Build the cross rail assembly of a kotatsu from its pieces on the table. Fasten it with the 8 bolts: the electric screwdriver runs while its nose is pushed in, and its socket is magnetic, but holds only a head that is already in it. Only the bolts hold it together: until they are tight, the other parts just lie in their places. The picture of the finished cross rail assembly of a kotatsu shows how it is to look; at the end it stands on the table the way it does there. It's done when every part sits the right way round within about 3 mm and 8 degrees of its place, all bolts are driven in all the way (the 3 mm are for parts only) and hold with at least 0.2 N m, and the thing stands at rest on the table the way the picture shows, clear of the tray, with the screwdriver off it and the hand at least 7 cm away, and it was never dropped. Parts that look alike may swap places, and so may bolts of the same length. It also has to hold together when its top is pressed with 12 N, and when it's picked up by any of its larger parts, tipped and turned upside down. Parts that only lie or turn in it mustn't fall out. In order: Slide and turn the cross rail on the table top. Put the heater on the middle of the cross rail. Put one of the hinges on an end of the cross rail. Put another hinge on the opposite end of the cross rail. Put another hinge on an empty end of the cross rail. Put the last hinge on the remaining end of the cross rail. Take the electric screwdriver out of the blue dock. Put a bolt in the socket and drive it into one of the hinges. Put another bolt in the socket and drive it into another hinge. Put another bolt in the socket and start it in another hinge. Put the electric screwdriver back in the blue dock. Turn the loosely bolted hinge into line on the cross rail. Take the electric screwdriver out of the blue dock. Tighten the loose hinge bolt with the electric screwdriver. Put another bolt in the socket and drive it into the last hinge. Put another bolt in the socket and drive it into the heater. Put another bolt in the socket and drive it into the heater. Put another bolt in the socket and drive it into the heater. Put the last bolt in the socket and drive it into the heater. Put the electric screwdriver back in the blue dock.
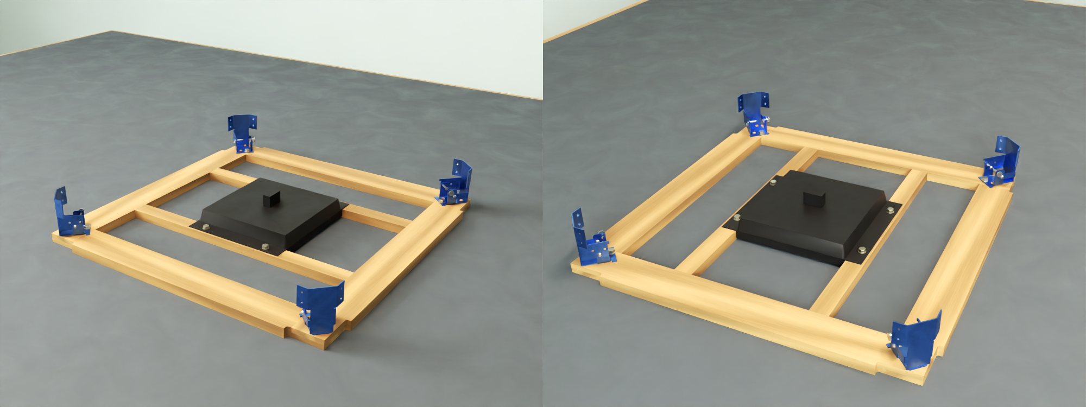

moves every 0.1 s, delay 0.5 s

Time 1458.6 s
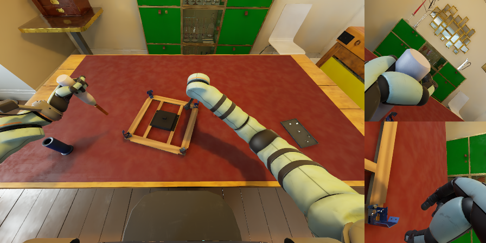C557 R514607361547585525449503586024t513514604i513564605m505536562e565592291 L425562326593498536536504407000t529445586i517468557m505468555e364565220 E500546

hold
Li501494489
hold
hold
Lt499496497
hold
hold
Lm501490494
Li500494489
hold
Lt498496498
Lm500490495
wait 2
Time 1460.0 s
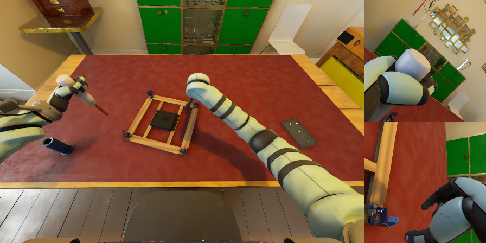C557 R514607361547585525449503586024t513514604i513564605m505536562e565592291 L425562326593498536536504407000t529445585i517468557m505468555e364565220 E500546

Li501494489
hold
Lt500496497
Li502494489
hold
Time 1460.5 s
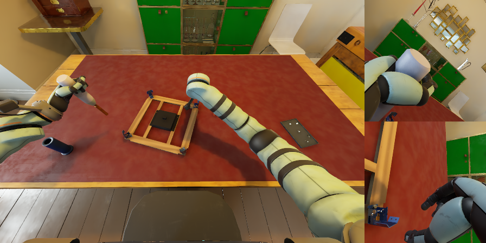C557 R514607361547585525449503586024t513514604i513564605m505536562e565592291 L425562326593498536536504407000t528445586i516468557m505468555e364565220 E500546

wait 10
Li501494489
hold
hold
hold
Lm500491494
hold
hold
hold
hold
hold
